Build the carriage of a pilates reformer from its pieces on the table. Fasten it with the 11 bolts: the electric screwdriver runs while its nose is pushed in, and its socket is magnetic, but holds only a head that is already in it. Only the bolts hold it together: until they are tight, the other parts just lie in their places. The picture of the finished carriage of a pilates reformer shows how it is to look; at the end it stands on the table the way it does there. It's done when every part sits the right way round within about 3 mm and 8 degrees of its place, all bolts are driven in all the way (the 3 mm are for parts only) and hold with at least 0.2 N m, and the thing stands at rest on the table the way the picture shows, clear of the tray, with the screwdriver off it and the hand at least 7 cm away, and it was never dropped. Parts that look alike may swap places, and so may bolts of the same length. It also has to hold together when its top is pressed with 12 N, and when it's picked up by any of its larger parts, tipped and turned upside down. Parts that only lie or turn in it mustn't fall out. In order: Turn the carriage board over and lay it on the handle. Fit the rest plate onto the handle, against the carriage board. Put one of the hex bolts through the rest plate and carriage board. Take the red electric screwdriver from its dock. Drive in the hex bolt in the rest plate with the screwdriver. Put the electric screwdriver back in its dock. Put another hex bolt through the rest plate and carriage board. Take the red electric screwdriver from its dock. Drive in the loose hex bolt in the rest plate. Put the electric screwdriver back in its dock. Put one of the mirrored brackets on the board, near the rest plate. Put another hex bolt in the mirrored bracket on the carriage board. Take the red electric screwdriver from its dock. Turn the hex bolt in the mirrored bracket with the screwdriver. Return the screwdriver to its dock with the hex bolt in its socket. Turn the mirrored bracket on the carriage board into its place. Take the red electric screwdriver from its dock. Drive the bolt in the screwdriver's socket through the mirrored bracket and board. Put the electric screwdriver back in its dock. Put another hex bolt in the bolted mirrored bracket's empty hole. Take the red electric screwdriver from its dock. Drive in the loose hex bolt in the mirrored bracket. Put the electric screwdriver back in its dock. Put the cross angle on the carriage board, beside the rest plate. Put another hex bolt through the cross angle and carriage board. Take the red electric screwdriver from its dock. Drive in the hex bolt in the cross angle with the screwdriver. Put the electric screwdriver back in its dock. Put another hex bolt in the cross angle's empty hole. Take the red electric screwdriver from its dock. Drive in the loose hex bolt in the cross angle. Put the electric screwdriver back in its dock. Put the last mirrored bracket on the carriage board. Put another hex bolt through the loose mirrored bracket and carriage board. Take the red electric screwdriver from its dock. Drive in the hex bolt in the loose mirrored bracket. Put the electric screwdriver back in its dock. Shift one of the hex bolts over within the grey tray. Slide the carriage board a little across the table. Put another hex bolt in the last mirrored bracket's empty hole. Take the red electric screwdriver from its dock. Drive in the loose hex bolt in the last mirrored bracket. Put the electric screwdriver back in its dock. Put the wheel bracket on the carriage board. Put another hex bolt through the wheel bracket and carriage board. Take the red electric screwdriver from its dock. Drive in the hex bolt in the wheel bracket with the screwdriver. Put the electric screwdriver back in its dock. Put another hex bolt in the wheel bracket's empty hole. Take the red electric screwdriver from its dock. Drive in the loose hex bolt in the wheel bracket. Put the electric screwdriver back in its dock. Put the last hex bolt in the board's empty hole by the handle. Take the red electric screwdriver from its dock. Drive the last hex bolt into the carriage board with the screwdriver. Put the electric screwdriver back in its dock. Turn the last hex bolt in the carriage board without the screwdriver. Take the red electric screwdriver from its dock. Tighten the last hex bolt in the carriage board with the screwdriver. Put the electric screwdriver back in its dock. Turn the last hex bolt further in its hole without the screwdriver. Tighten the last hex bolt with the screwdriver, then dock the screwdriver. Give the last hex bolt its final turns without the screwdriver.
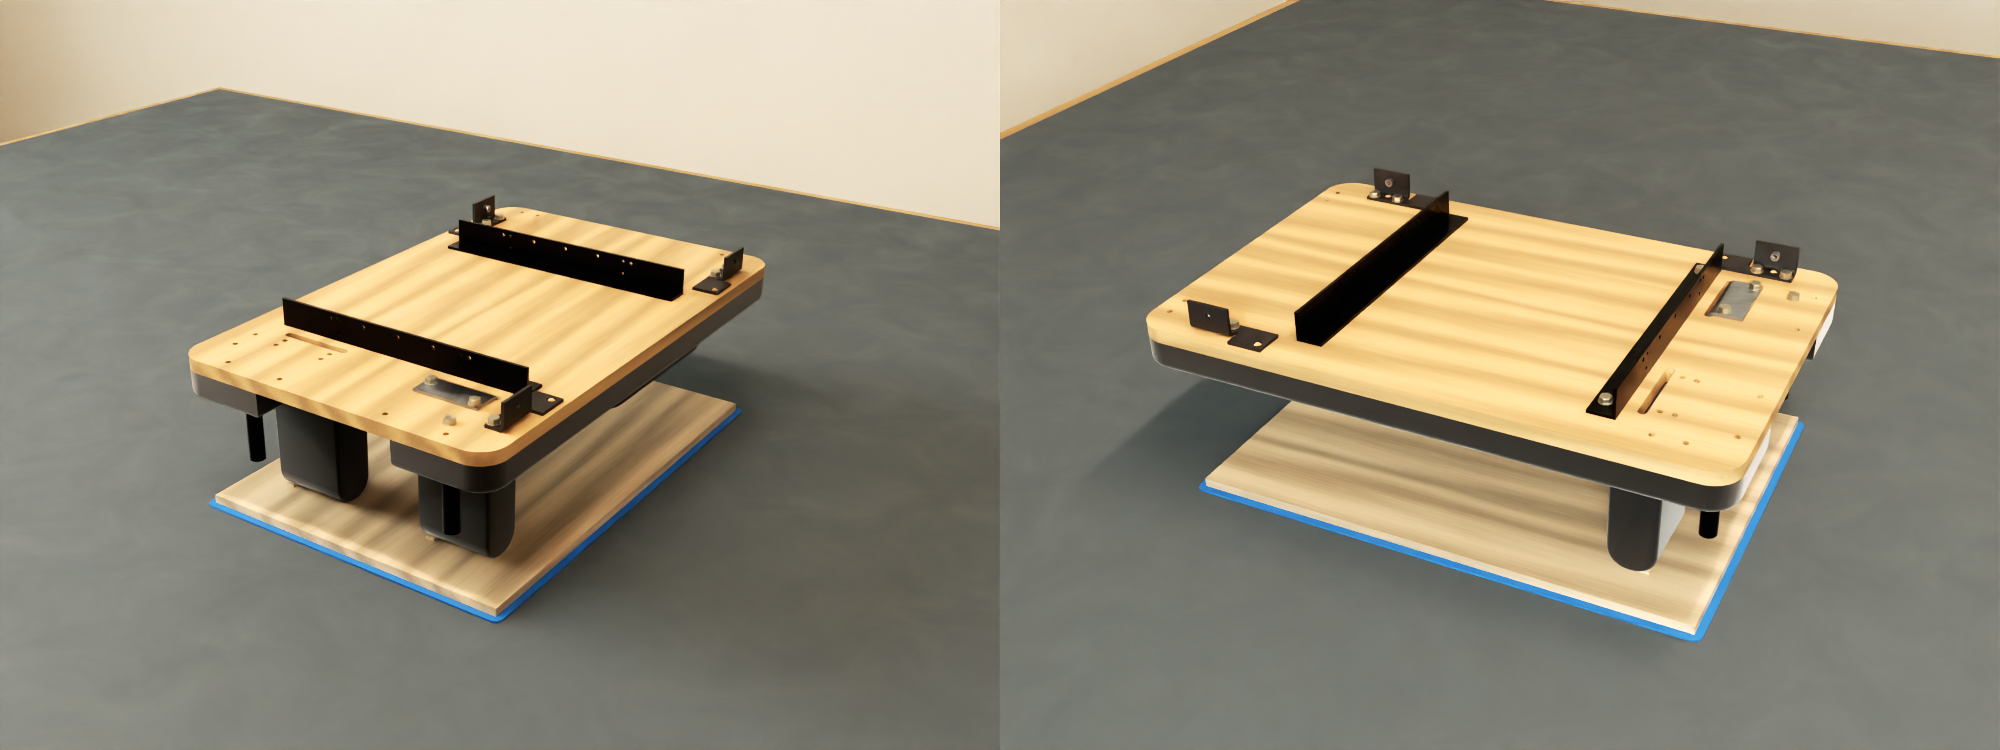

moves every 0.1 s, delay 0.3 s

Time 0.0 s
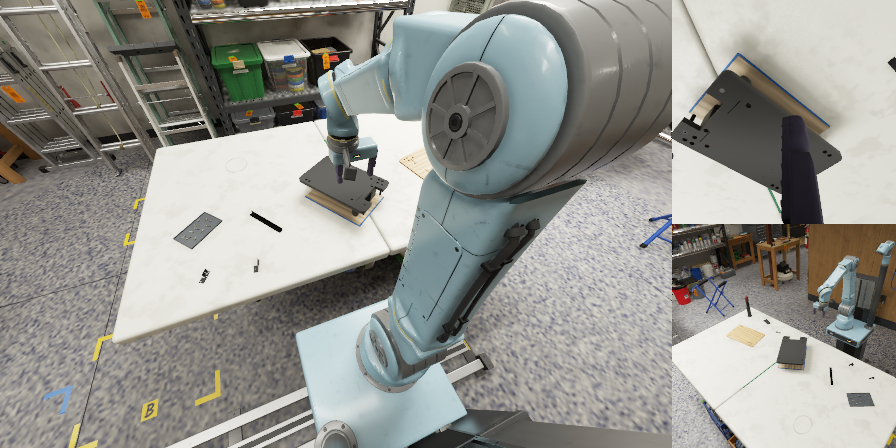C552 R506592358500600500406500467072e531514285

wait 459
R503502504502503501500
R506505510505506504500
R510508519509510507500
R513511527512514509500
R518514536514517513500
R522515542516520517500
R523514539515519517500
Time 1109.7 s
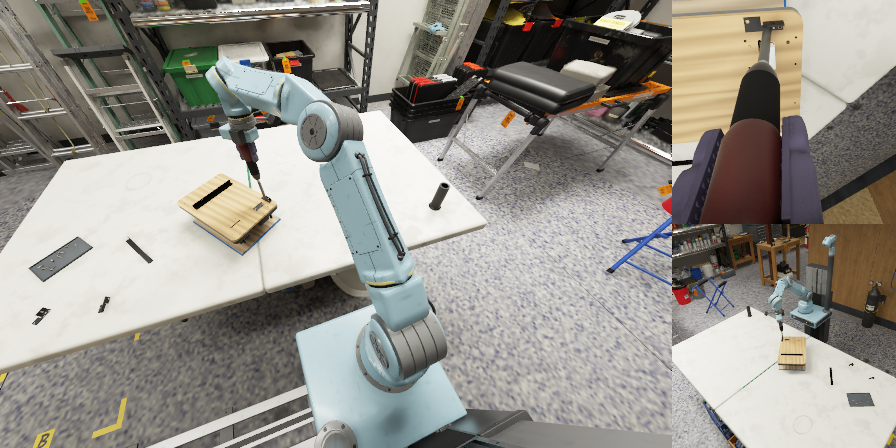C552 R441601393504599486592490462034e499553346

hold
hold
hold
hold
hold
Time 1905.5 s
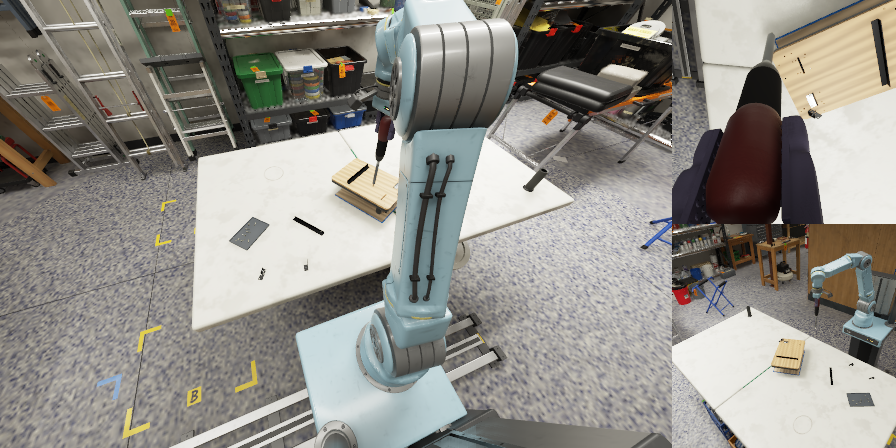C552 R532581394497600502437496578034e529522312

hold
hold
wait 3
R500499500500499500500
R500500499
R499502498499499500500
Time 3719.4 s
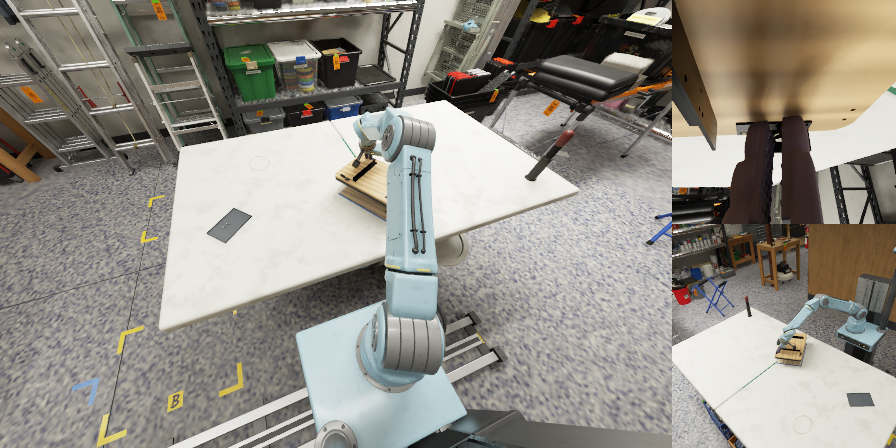C552 R538646459516590541407500536007e543569364

hold
hold
hold
hold
hold
hold
hold
hold
hold
hold
hold
hold
hold
hold
hold
hold
hold
hold
hold
hold
hold
hold
hold
hold
hold
R500501500
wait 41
R500501500500500500504
hold
hold
hold
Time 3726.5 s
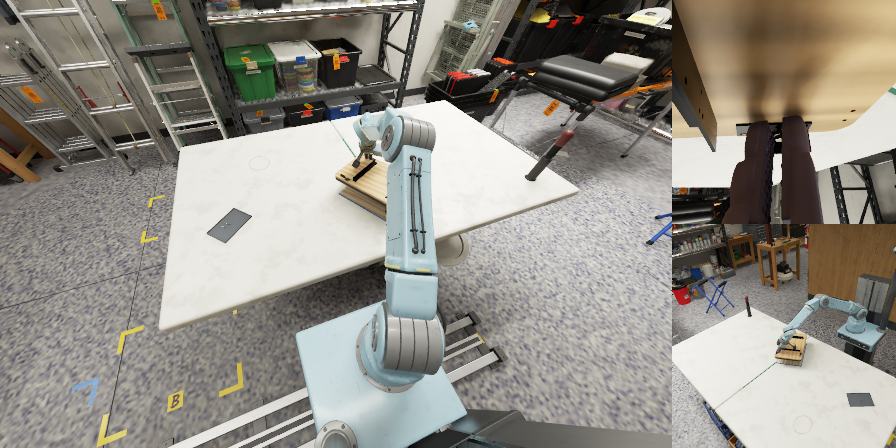C552 R538646459516590541407500536007e543569364

hold
hold
hold
hold
hold
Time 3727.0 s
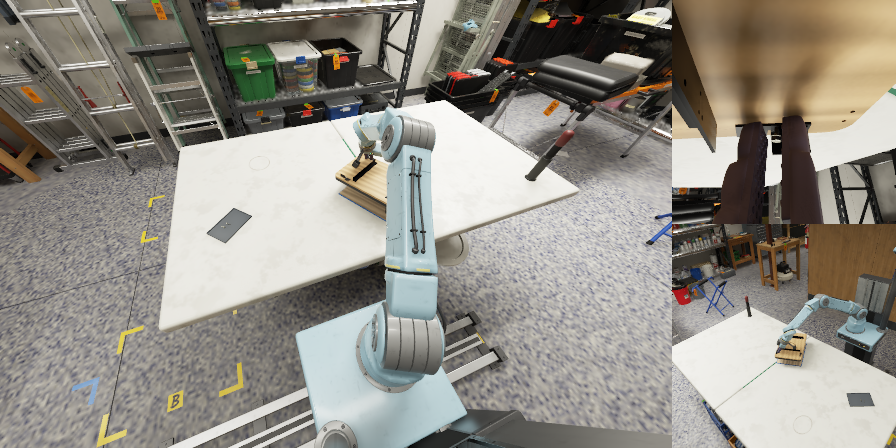C552 R538646459516590541407500536011e543569364

hold
hold
hold
hold
hold
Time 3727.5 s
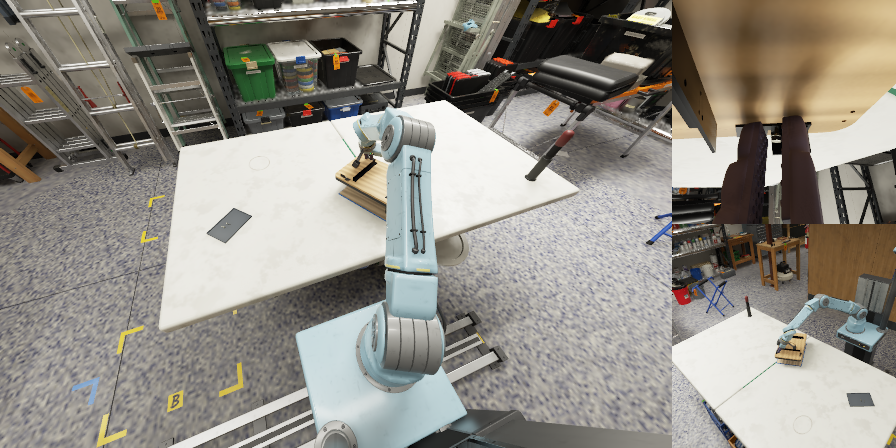C552 R538646459516590541407500536011e542569364

hold
hold
R500499500
R500496500
R500492500e500493500
R500492500
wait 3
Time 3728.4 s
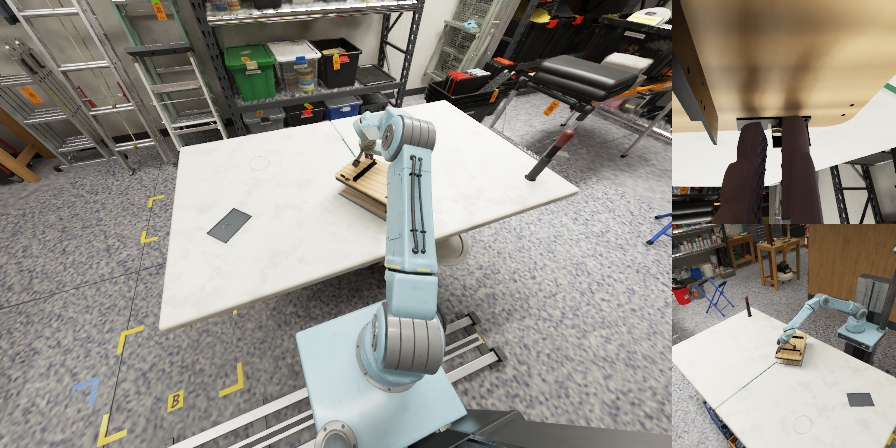C552 R538645459516590541407500536011e543568364

hold
hold
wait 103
R500498500
R500492500
R503486499500502501535
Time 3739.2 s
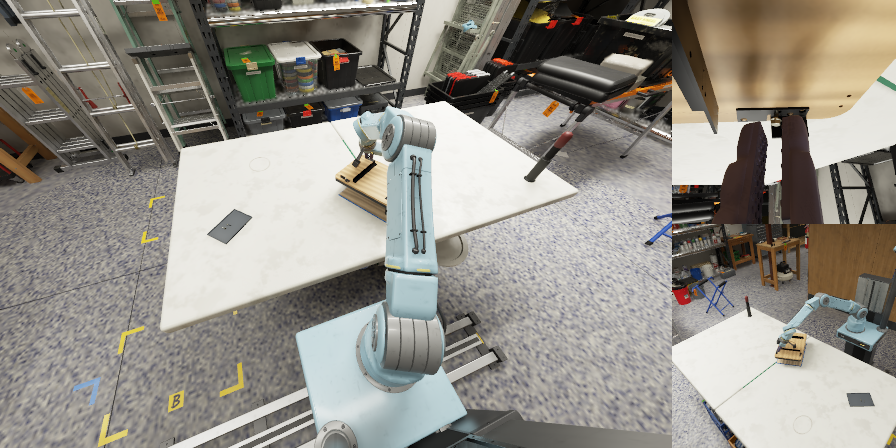C552 R538645459516590541407500536011e543568364

R510482495501506505500
R519480491501511509500
R529480486501517514500
R534484482501521517500
R540484479500524519500
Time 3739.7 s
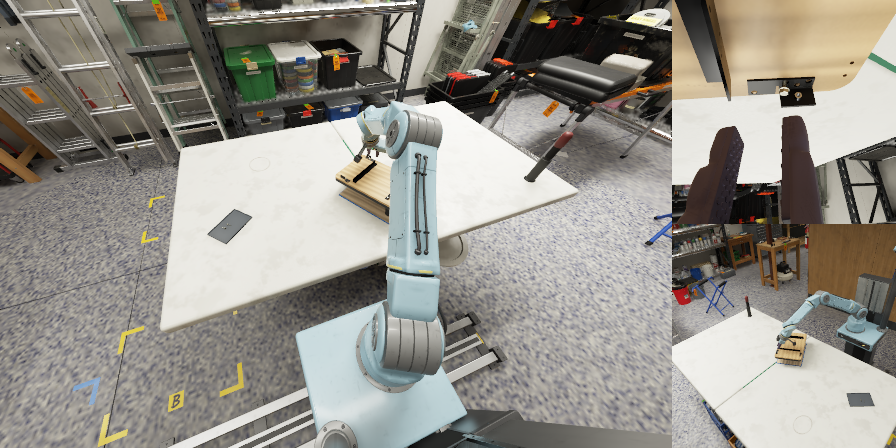C552 R542639457515590541410495542033e544565362

R542482477500525520500
R543481478499525520500
R544480478498525520500e536487478
R543480478497525519500
R541480477496525519500
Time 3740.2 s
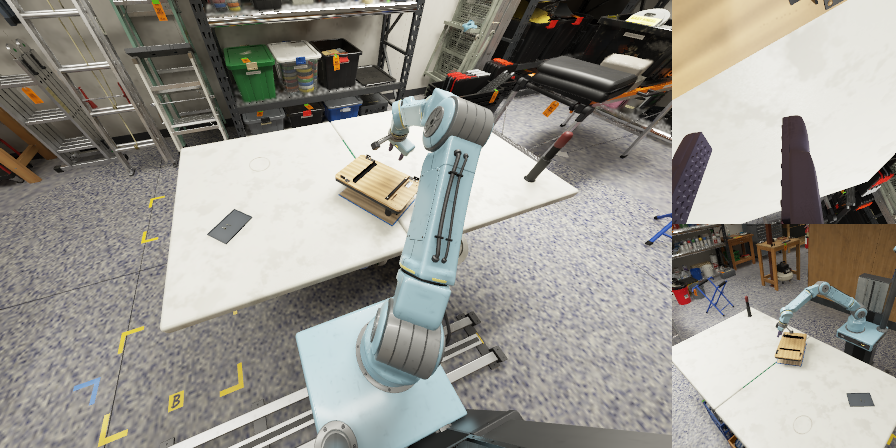C552 R562629446501592539441469575046e560555351

R540481476495525519500
R541482477494525518500
R543482476493525518500
R543481475493525518500
R541482476492524518500
